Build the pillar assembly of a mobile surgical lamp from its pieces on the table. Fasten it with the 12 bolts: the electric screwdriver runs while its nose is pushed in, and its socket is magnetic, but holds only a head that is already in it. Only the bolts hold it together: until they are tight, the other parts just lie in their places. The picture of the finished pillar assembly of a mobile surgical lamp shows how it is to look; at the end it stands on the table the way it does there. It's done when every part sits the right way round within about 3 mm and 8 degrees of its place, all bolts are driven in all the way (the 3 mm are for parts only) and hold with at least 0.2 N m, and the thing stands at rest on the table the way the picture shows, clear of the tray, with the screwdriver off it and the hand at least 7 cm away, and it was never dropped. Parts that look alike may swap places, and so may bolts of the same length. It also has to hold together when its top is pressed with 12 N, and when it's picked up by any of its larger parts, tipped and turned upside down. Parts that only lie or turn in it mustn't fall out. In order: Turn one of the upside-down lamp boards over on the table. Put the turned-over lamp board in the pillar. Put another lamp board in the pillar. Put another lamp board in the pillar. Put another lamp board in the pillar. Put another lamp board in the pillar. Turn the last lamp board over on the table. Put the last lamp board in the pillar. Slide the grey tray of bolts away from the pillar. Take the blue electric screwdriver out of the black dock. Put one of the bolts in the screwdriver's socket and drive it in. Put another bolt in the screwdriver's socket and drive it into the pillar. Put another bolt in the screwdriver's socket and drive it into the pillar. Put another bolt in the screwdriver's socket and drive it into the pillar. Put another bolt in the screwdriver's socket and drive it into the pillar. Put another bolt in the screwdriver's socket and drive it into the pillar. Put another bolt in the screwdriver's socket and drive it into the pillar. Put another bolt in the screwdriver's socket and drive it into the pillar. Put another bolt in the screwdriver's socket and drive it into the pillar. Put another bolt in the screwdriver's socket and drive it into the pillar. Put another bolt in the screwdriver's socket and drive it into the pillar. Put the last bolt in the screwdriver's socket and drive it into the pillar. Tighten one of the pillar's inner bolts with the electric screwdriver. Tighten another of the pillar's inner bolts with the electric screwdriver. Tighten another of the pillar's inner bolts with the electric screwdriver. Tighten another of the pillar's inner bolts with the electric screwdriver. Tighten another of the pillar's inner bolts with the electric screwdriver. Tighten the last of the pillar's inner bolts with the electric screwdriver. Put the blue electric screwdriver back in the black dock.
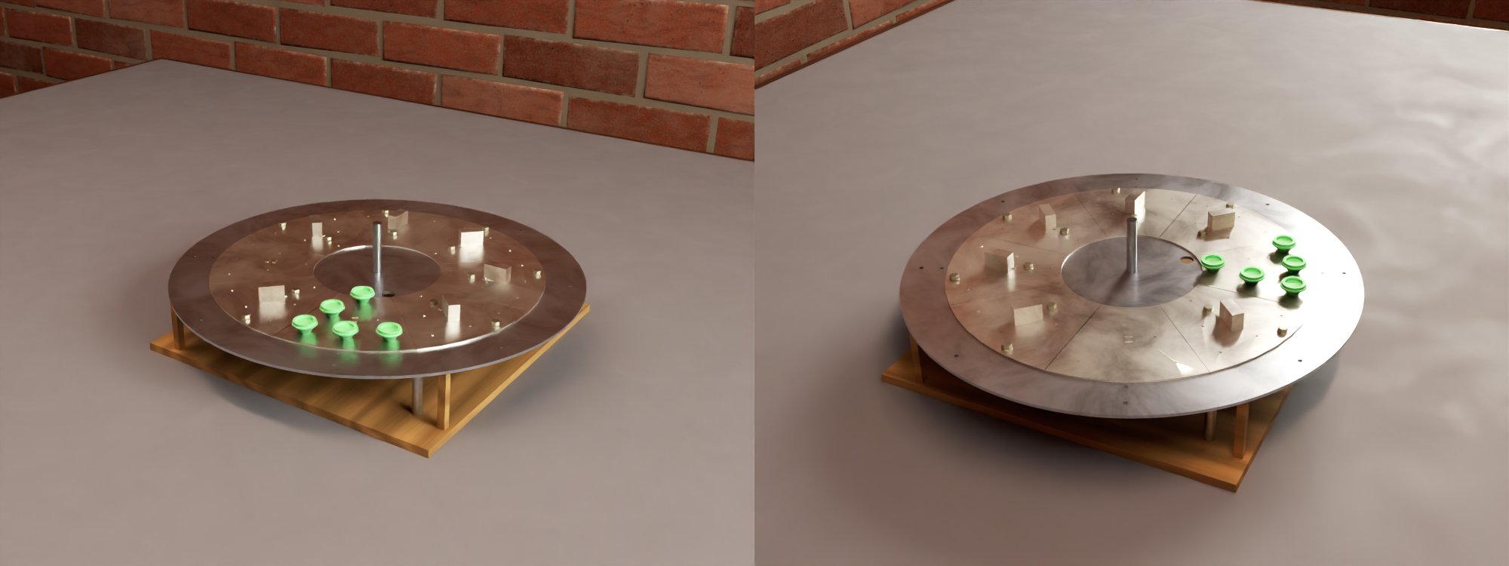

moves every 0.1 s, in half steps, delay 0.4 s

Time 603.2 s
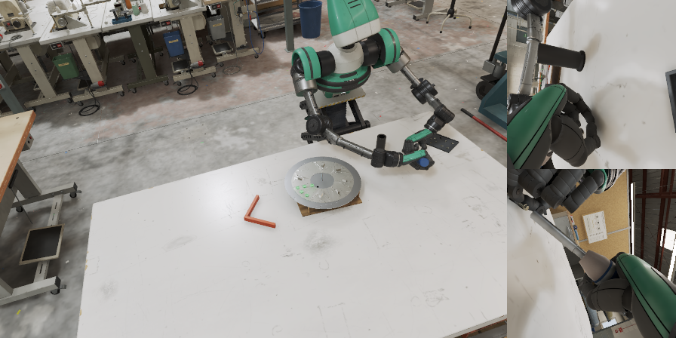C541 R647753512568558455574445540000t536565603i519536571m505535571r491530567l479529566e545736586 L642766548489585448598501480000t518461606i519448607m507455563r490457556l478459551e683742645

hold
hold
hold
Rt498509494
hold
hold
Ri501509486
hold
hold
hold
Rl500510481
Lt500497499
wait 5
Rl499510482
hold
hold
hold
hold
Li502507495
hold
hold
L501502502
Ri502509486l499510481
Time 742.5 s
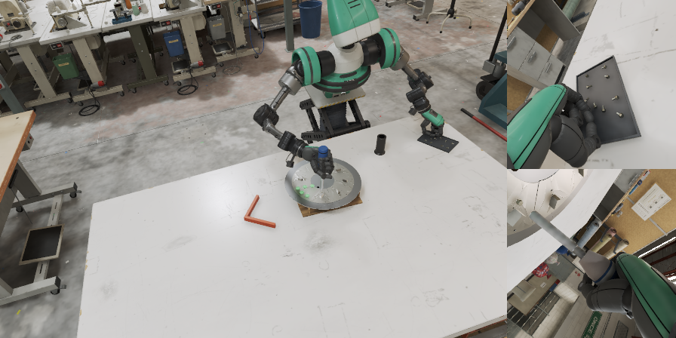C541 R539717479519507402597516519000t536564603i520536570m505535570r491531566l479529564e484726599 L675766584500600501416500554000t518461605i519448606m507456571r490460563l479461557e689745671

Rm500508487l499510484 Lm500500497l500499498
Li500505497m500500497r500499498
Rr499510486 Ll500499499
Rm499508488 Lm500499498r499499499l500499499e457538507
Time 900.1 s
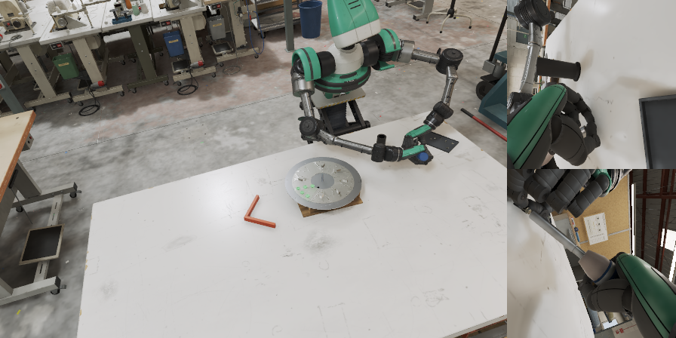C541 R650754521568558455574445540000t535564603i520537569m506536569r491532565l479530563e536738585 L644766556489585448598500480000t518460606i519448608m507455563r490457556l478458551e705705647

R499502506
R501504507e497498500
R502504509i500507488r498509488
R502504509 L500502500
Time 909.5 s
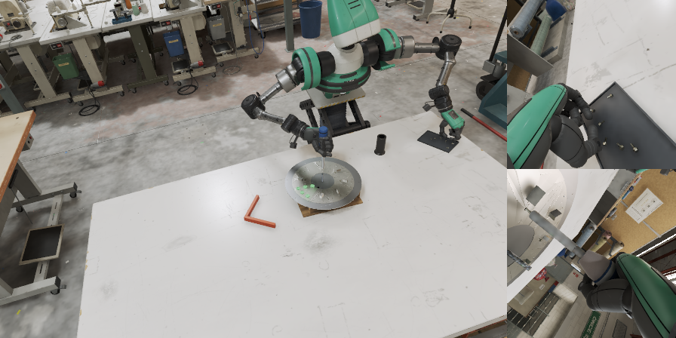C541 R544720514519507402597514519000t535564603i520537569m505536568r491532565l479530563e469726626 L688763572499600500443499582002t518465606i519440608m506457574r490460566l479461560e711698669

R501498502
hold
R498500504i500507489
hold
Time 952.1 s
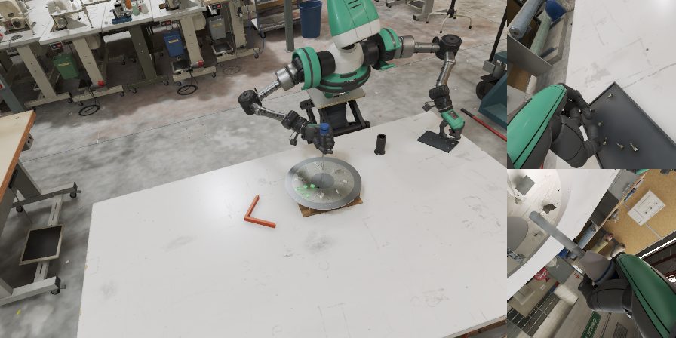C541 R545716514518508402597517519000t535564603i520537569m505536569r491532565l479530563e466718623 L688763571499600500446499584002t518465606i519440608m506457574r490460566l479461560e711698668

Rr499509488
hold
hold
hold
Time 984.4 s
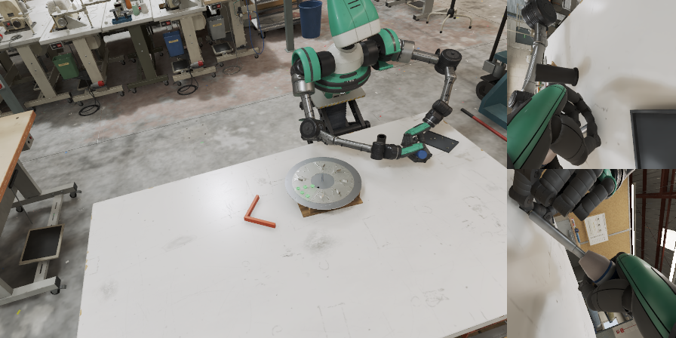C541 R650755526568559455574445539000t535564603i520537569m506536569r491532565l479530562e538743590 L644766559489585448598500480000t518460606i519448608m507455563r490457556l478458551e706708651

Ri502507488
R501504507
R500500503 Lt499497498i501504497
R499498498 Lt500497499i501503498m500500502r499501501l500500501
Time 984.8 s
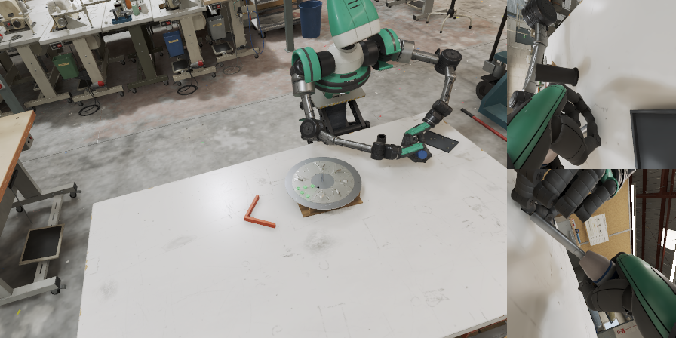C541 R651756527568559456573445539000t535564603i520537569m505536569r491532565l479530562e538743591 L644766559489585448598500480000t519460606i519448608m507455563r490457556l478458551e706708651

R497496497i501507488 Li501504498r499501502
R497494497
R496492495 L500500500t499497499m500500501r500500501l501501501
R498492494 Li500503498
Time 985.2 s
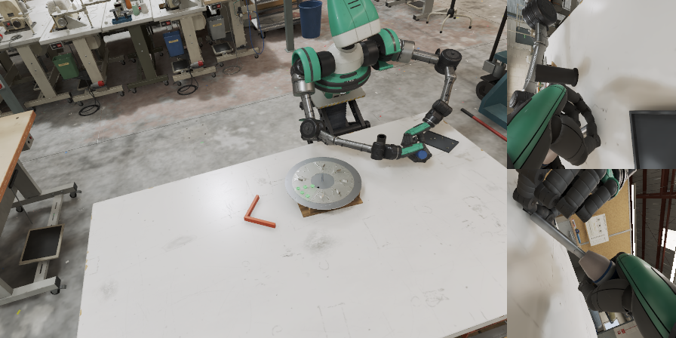C541 R651756527568559456573445539000t535564603i520537569m505536569r491532565l479530562e538744591 L644766560489585448598500480000t518460606i519448607m507455563r490457556l478458551e706708651

R499492496m501507489 Lm500501501r500500501
Re498494494 Lm500501502l500500501
Lr500500501
Rm500507489l499509487
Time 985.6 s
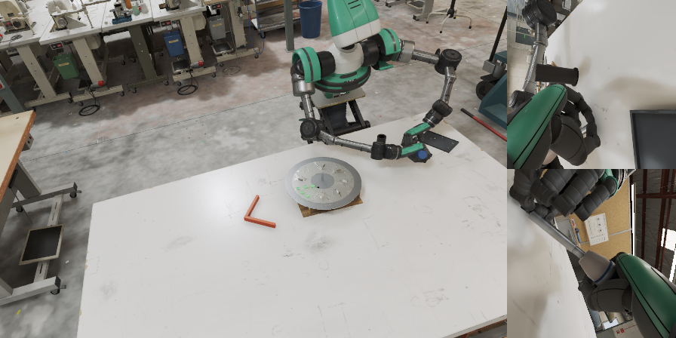C541 R650755526568558455574445539000t535564603i520537569m505536569r491532565l479530562e538743591 L644766559489585448598500480000t517460606i520448607m507455565r490458558l478459553e706708651

Lt502497498
hold
hold
hold
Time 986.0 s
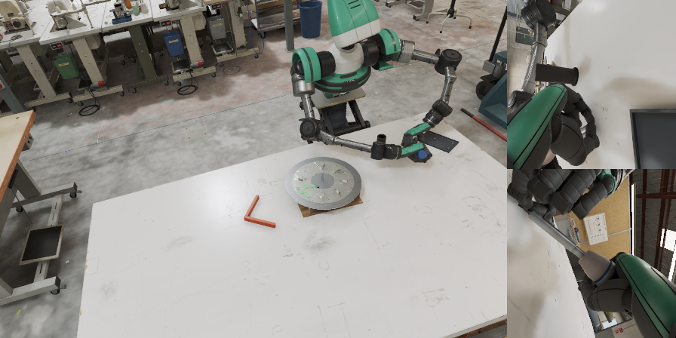C541 R650755526568558455574445539000t535564603i520537569m506536569r491532565l479530562e538743590 L644766559489585448598500480000t516460606i519448607m507456567r490458559l478459554e706708651

Rl500510486
hold
hold
L498502501t500498499i500502499
Ri500507488 Lt500499500i500501500
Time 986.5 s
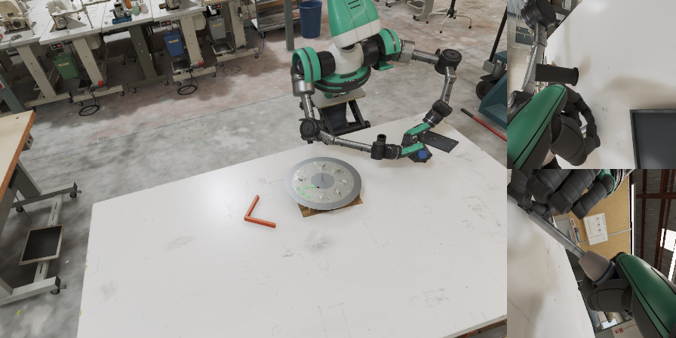C541 R650755525568558455574445539000t535564603i520537569m506536569r491532565l479530562e538743590 L644766559489585448598500480000t517460606i519448607m507456567r490458559l478459554e706708651

Rm499507489 Lt500501500i500499500
hold
Ri501507488 Lt500502500i499498500
Lt500503500i499497500
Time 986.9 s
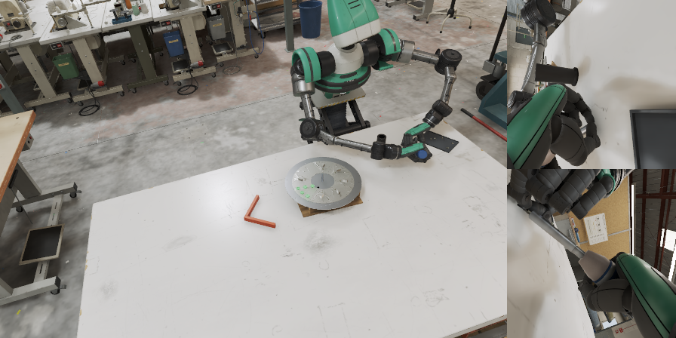C541 R650755525568558455574445539000t535564603i520537569m506536569r491532565l479530562e538743590 L644766559489585448598500480000t517461606i519448607m507456567r490458559l478459554e706708651

Lt500505501i499494501
L500500500t500505501i499494501
Rm500507489 Lt501505501i499495501
hold
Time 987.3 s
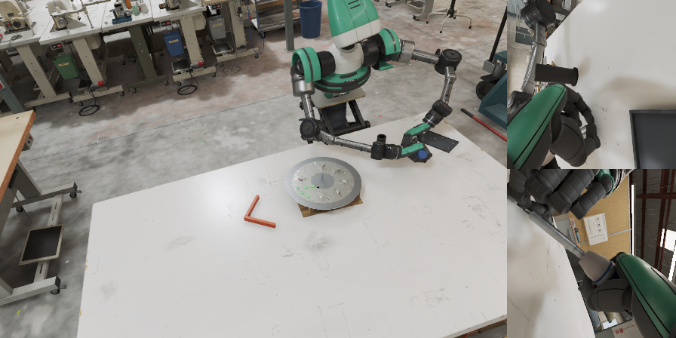C541 R650755525568558455574445539000t535564603i520537569m505536569r491532565l479530562e538743590 L644766559489585448598500480000t517462606i519447606m507456567r490458559l478459554e706708651

hold
Li500497502m500500505r500502506l501501505
Lt501500500i500500501m499500507r500502507l501502506
R497486487 Lt500497499i500503499m499500504r500501503l500501503
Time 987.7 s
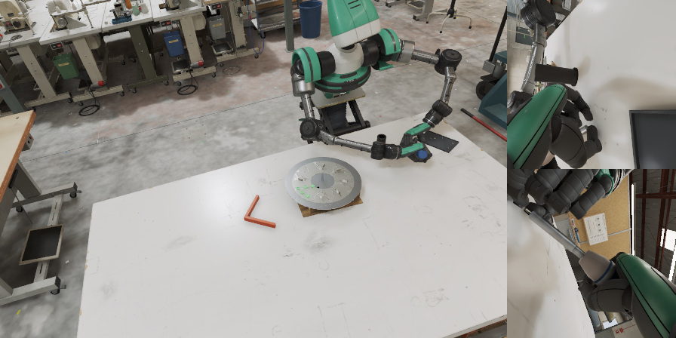C541 R650755526568558455574445539000t535564603i520537569m505536569r491532565l479530562e538743590 L644766559489585448598500480002t517466606i518442607m507456567r490458559l478459554e706708651

R493470470m501507489 Lt501494498i501505498m500500498r500499497l500500498
R482442466498500501500l499509487 Lr500500497l501500497
R473420473497502503500e473466470 Lt499502502i499497502m500500502r500500502l500500502
R465402477495502504500 L501492502i498495503m500500502r500501503l500500502
R465398480495502504500 L501484502i498494503m500500502r500500502l500500502
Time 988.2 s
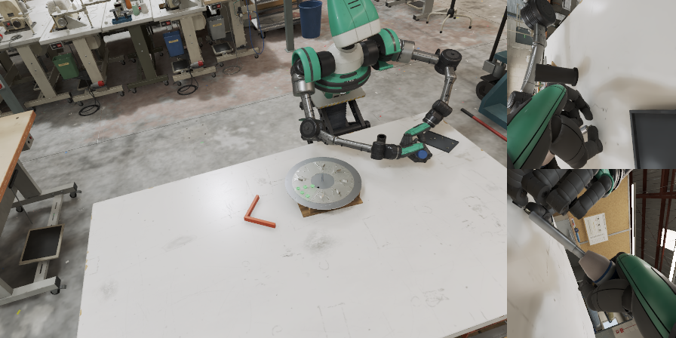C541 R650754525568558455574445539000t535564603i520537569m505536569r491532565l479530562e538742590 L644766559489585448598500480002t518466606i518441607m506457573r490460565l479461559e706708651

R463396481497502503500 L505482503502506499500m500500502r500500501l500500501
R462396482497502503500l500510487e470452473 L509482505505512496500i500500499
R448408484491504505500m500507488 L514486507507518496500i500501499r500500501
R429426486488506507500 L516492510509522495500
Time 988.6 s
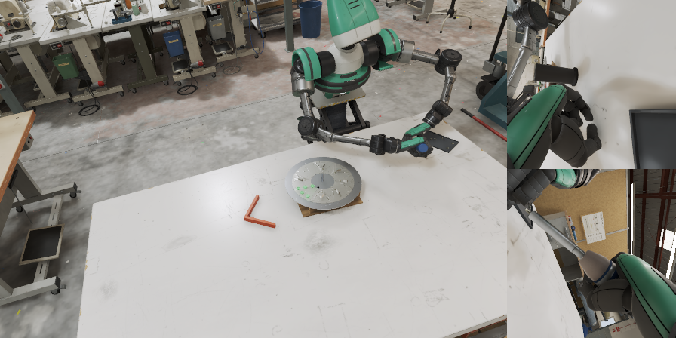C541 R645739518567558453575447540000t535564603i520537569m506536569r491532565l478530562e534735584 L645766559489585448598500480000t517465606i518442608m506457572r490460565l479461558e706708651

R409448487484508508500 L520496512509526495500i500501500
R397462489481510511500l500509486e417486509 L523496512511528494500e494490477
R394476491481510511500m499507489r500509487 L523498512512530493500
R393480493481510511500i502507488 L523498512512530493500
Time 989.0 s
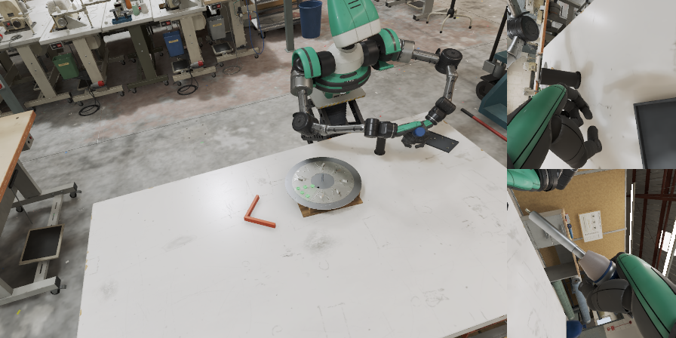C541 R636717514564557449577450541000t535564603i520537569m506536569r491532565l479530563e527726578 L646762561487586452596499472003t517466607i518439608m506457574r490460566l478461559e706707650

R393482493479510512500e418486529 L523498512511530491500
R394482491478510511500r499509487 L525498511511530491500
R394484491478510511500i501507488 L523500512511530491500
R396486490481510511500m500507489 L523500512511530491500
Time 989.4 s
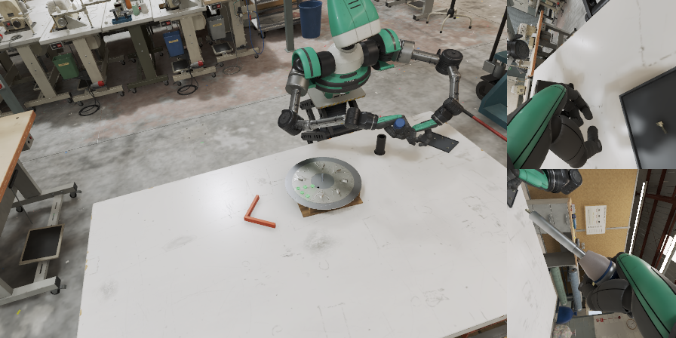C541 R612708511555552435583463541000t535564603i520537569m505536568r491532565l479530562e506723581 L652762564481591463587498450003t517466607i518440608m506457574r490460566l478461559e704706644

R396484490481510511500 L526500512510530490500
R393484490481510511500e436476545 L524500514508530488500
R390482487479512512500 L524500514508530488500
R389482485479512512500 L523498512507528489500
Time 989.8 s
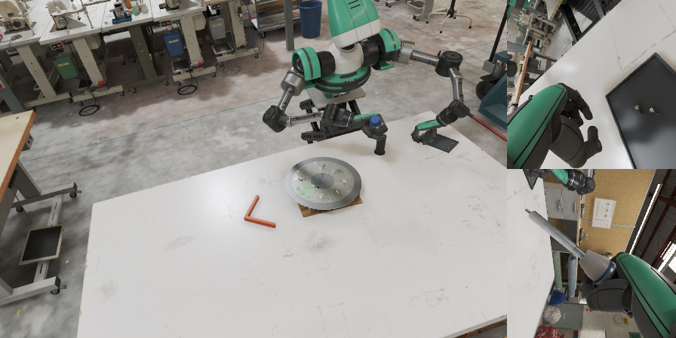C541 R592705509547545424588474540000t535564603i520537569m505536568r491532565l479530562e494721587 L656762566479594473575498434003t517466607i518440608m506457574r490460566l478461559e702705639

R390484487481510511500 L520500512507530489500
R389484488481510511500e451470554 L521500513508530488500
R386482488479510512500 L520498515507530486500
R386480488478512511500 L520498515505530488500e493486488
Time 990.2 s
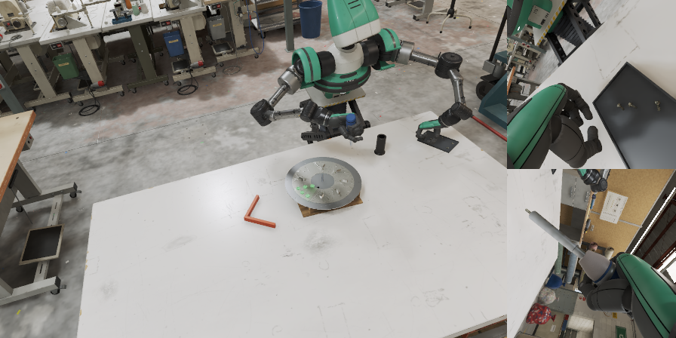C541 R566701506537534413593489535000t535564603i520537569m505536568r491532565l479530562e478716599 L662762570482597485556497417003t517466607i518440608m506457574r490460566l478461559e699704634

R390488487479512509500 L519500513505528488500
R394500484481510511500 L520500512505526488500
R404532484485510510500i500507488 L519500510504524489500
R418566485489508506500 L516498510502522490500e499486496
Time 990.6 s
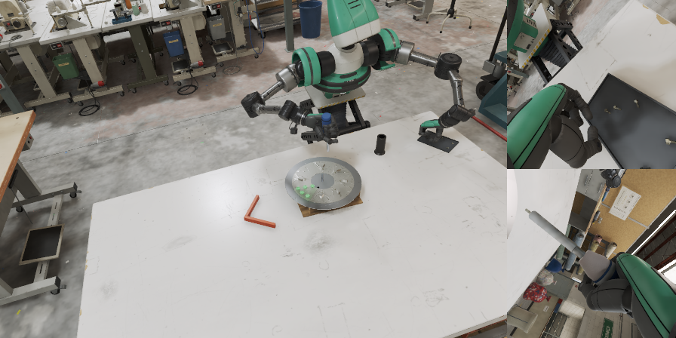C541 R545697503529524407595500530000t535564603i520537569m505536568r491532565l479530562e470711608 L666762572487599492539498408003t517466607i518440608m506457574r490460566l478461559e697703631

R436584488493506504500 L513498510504520492500
R451584491e518552519 L511498507502516493500e498484494
R468572493500504503500i501507488l499509487 L508500506502512496500
R481554495 L508500506502510496500e499484496
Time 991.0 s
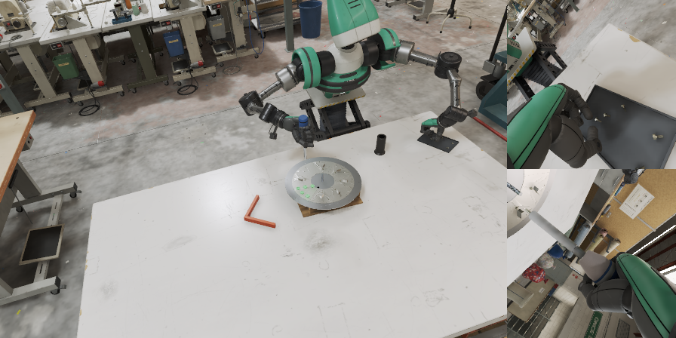C541 R523698500522511403597511523000t535564603i520537569m505536568r491532565l479530562e468716615 L671762575494600497519498402003t517466607i518440608m506457574r490460566l478461559e696701629

R492532499
Rr498509487 L501498502
L500498500500502500500
R501498502l500510487
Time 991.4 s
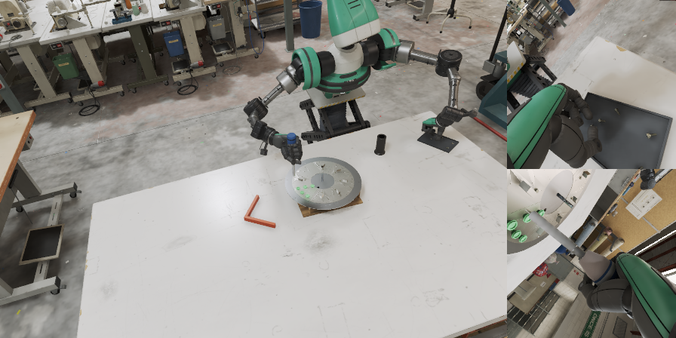C541 R512714498519507402597514520000t535564603i520537569m505536568r491532565l479530562e472728619 L673762577498600499507499400003t517466607i518440608m506457574r490460566l478461559e696698628

R501498502502500499500m501507489
hold
Rr499509487
L500498503
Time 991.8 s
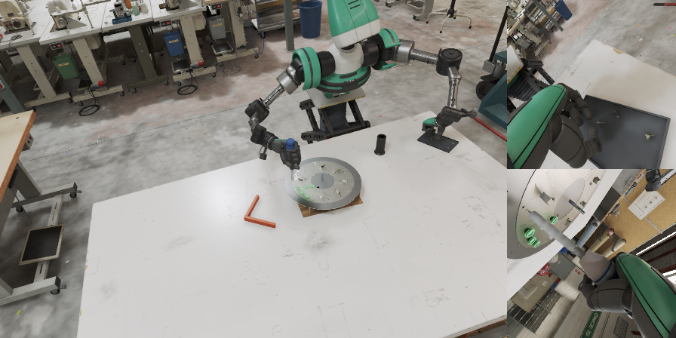C541 R511719498518507402597514519000t535564603i520537569m505536568r491532565l478530562e473730620 L674762577500600500504500400003t517466607i518440608m506457574r490460566l478461559e696696628

hold
Rm500507489
hold
hold
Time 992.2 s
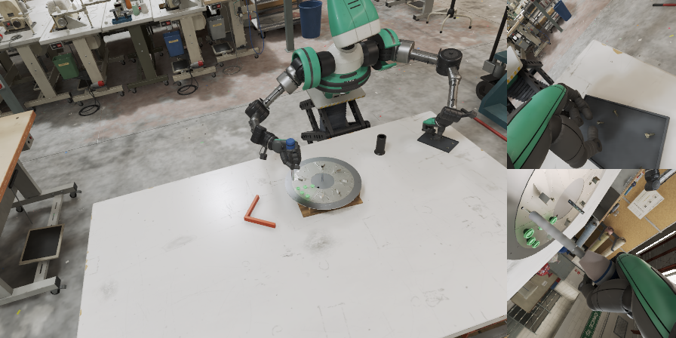C541 R511719498518507402597513519000t535564603i520537569m506536568r491532565l479530562e473730620 L674762577500600500504500400003t517466607i518440608m506457574r490460566l478461559e695696628

hold
hold
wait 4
Rm499507490r500509487
R502500499
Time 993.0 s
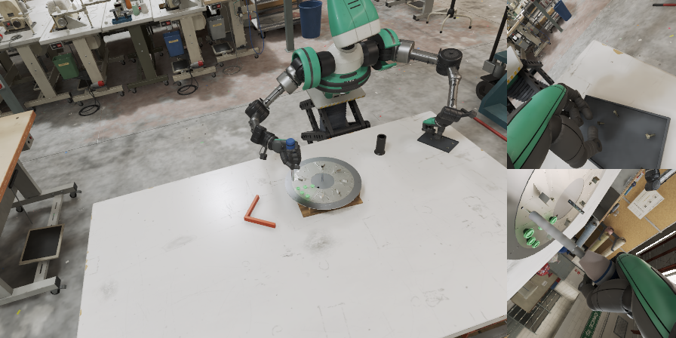C541 R511719498518507402597513519000t535564603i520537569m506536568r491532565l479530562e473730620 L674762577500600500504500400003t517466607i518440608m506457574r490460566l478461559e696696628

R500504497
R500504497
R502502499
R501500502m500507489
R498500504r499509487
R498500501
hold
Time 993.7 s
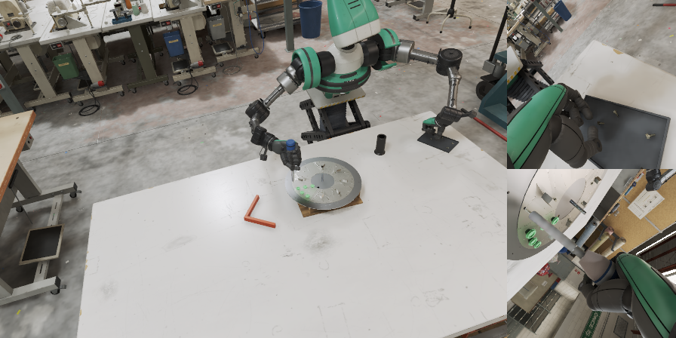C541 R511720497518507402597513519000t535564603i520537569m505536569r491532565l479530562e474731619 L674762577500600500504500400003t517466607i518440608m506457574r490460566l478461559e696696628

R502496499
R503496500i502507488e496492501
hold
R503498503
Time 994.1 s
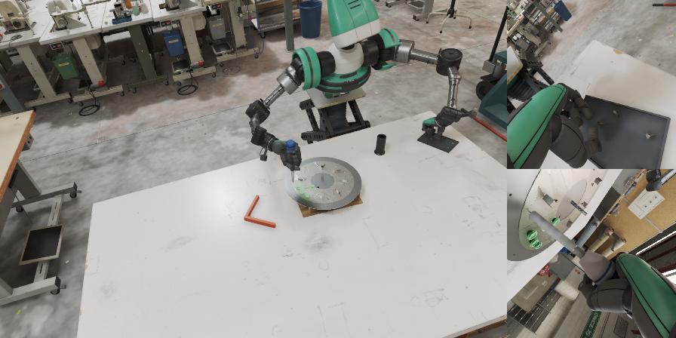C541 R511720497518507402597513519000t535564603i520537569m505536569r491532565l479530562e474731619 L674762577500600500504500400003t517466607i518440608m506457574r490460566l478461559e696696628

R500502503i501507488m501507489
hold
Rl499509487
R500502500
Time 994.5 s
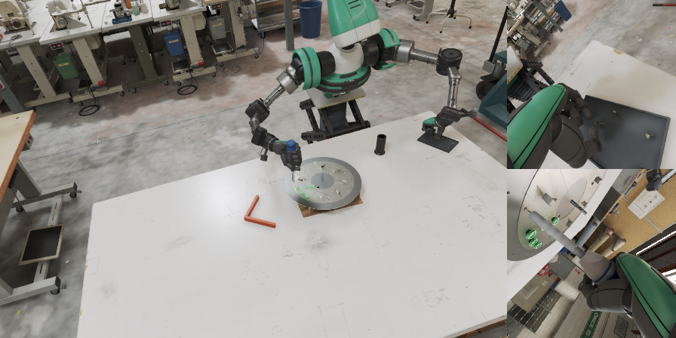C541 R512720497518507402597513519000t535564603i520537569m505536569r491532565l479530562e474730619 L674762577500600500504500400003t517466607i518440608m506457574r490460566l478461559e695696628

Rr498509488
Rm500507489
hold
hold
Rr499509487
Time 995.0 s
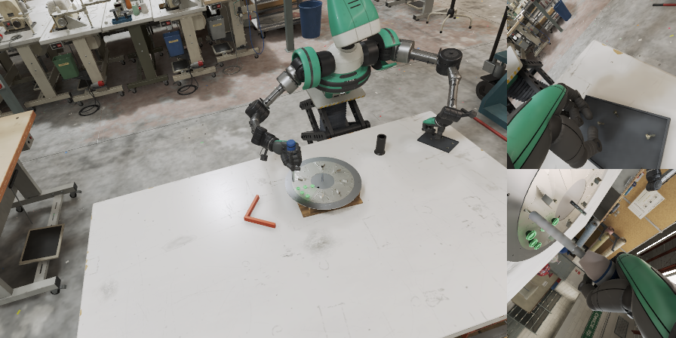C541 R512720497518508402597513519000t535564603i520537569m506536569r491532565l479530562e474730619 L674762577500600500504500400003t517466607i518440608m506457574r490460566l478461559e695696628

hold
R500496500l500510487
R500492500i500507488
R500488500
R498486501
Rm499507489
Ri501507488
hold
